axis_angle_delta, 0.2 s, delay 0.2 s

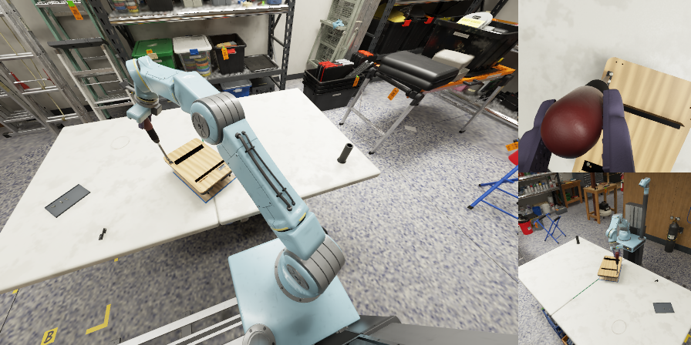R 697 368 313, 25 40 -88, 85 -53 0, 34. Base. Camera 11 159 707, 59 -21 -78, -34 -94 0

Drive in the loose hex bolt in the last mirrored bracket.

position: 0.9 -0.3 -0.1; rotation: 0.94 -0.35 0.00 0.5; gripper: 2.6
